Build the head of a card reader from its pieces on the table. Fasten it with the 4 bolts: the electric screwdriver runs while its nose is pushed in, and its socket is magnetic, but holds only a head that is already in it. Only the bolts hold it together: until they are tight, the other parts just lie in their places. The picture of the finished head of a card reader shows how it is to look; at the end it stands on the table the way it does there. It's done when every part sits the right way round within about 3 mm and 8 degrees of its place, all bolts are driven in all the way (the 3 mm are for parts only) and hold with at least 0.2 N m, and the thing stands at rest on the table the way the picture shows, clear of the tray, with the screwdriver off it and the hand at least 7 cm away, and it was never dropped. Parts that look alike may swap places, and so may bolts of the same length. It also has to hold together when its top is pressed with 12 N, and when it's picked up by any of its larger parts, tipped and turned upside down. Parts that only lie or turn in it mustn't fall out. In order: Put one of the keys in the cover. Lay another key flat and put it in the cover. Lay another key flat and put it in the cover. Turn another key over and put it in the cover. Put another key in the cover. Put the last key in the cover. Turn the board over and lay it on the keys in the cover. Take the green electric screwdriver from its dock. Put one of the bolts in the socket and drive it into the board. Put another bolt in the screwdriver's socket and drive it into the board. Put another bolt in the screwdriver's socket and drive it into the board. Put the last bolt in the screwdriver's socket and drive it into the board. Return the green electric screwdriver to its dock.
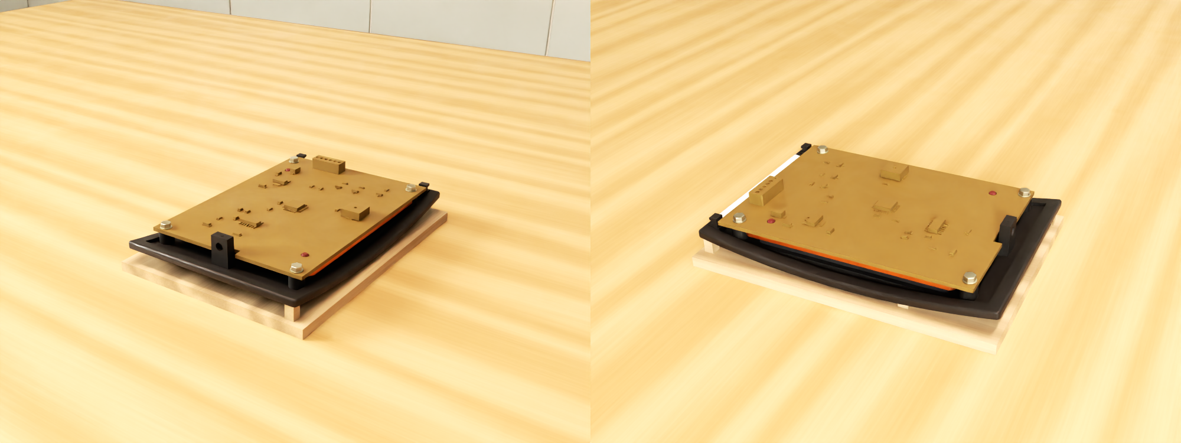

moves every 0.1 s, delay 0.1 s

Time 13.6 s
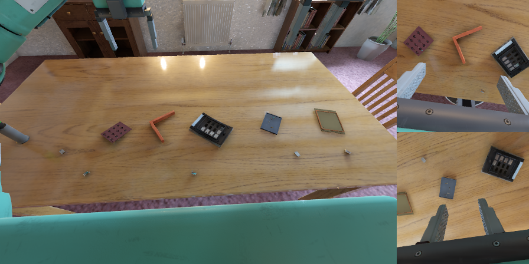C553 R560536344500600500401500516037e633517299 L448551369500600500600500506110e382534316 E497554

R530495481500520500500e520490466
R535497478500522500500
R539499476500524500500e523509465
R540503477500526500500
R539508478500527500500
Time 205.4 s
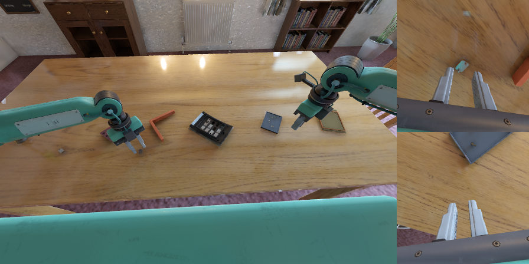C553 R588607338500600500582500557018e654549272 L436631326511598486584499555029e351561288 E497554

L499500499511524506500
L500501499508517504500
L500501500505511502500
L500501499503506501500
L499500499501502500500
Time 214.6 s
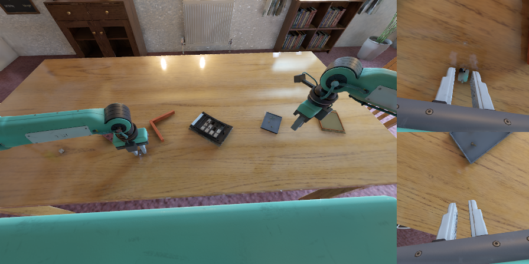C553 R588608338500600500582500557018e654549272 L436637326500600500597500522019e352563288 E497554

hold
L500500499500500500495
hold
L499499499500500500496
hold
L500499500500500500496
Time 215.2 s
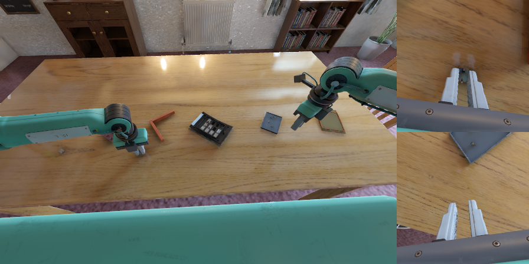C553 R588608338500600500582500557018e654549272 L436637325500600500597500522014e352563289 E497554

L500499500500500500505
hold
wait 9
L500496498
L500492498
L501486500
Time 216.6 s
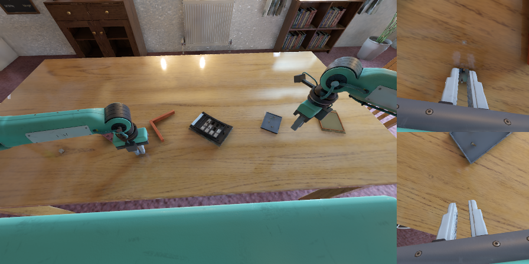C553 R588608338500600500582500557018e654549272 L436636325500600500597500522014e352563288 E497554

L504481502500501500500
L510477505500503500500
L517476508500506500500
L525477514500508500500
L532479518500511500500e526490532
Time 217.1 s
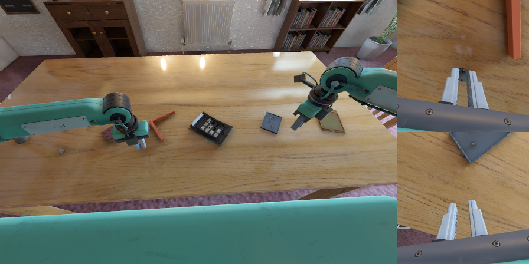C553 R588608338500600500582500557018e654549272 L441625328500600500599500517014e357559295 E497554

L539483520500512499500
L543487520500513499500
L544491520501514500500
L544494519501514500500
L545497519501514500500
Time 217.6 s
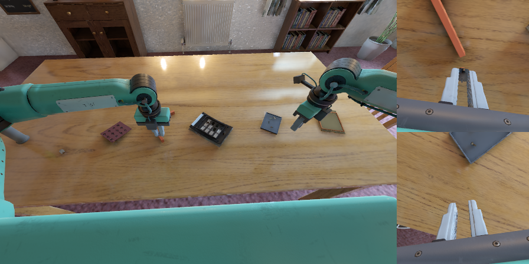C553 R588608337500600500582500557018e653549272 L463619339500600500600500493014e376557314 E497554

L545498519500513499500
L544498521500513499500
L543500522501513499500e544498521
L543502522501514499500
L543503521501514500500
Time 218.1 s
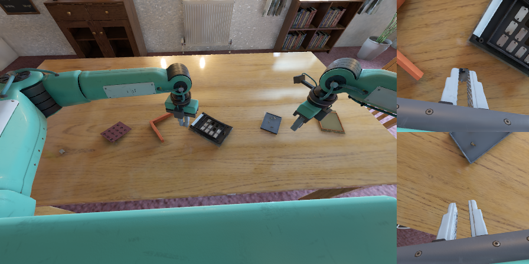C553 R588608337500600500582500557018e653549272 L486619351501600500595499469014e399557326 E497554

L544506520501513500500
L544509518501513499500
L538513515501512499500
L531515513501510500500
L521515510500507500500
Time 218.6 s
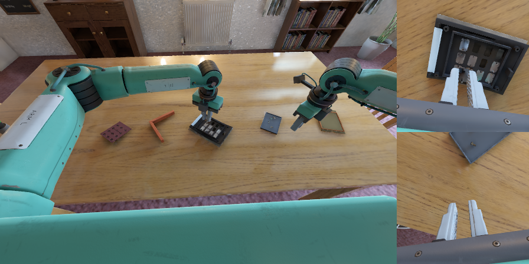C553 R587608337500600500582500557018e653549272 L508624361501600500585499448014e422560331 E497554

L512513506500504499500
L504510502
L500507500
hold
hold
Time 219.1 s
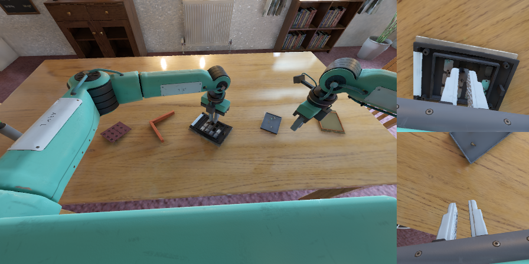C553 R587608337500600500582500557018e653549272 L513630363501600500582499443014e426563331 E497554

hold
hold
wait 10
L499500499
L499501499500501501500
L499503499
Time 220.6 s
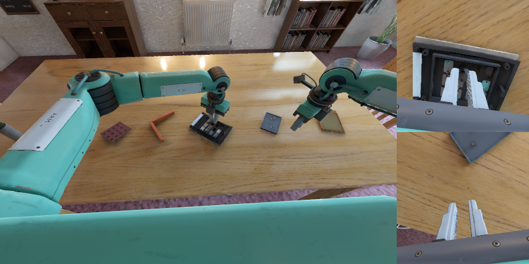C553 R587608337500600500582500557018e653549272 L513630363501600500582499443014e426563331 E497554

L499504499
L499505499501500500500
L499504499
L499504499
L499503499
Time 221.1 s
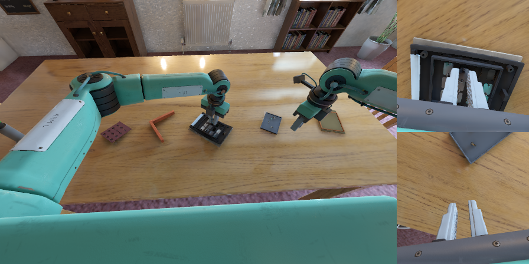C553 R587608337500600500582500557018e653549272 L513633363500600500582500443014e427564331 E497554

L499503499
L499502499
L499502499
L500501500
L500501500
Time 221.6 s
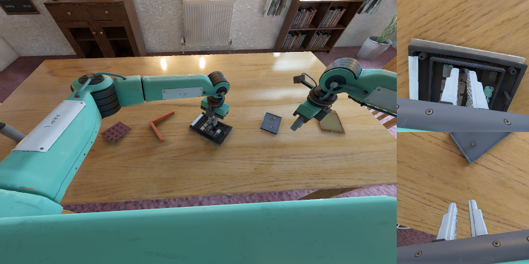C553 R587608337500600500582500557018e653549272 L513635363500600500582500443014e427565331 E497554

L499499499
hold
hold
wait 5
L500499499
L500498499500500500515
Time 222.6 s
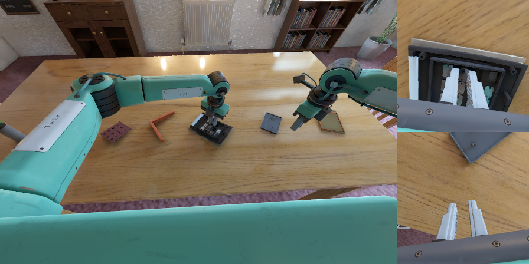C553 R587608337500600500582500557018e653549272 L513635363500600500582500443014e427565331 E497554

L500498499500500500504
hold
hold
hold
hold
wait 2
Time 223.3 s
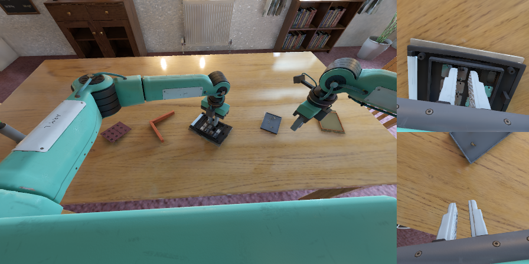C553 R587608337500600500582500557018e653549272 L513634363500600500582500443018e427565331 E497554

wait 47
L499496499
L498493499500500500504
L495488499500499500500
L492483499500497500500
L484477496500492500500
L475475493500486500504
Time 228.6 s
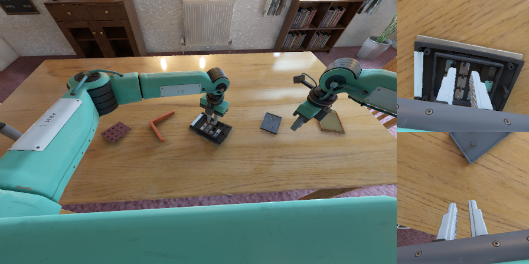C553 R587608337500600500582500557018e653549272 L511629363500600500584500445022e423561331 E497554

L465476490500479500500
L457478488500474500505
L453481487500471500500
L452482488500470500503
L450484488499470500500
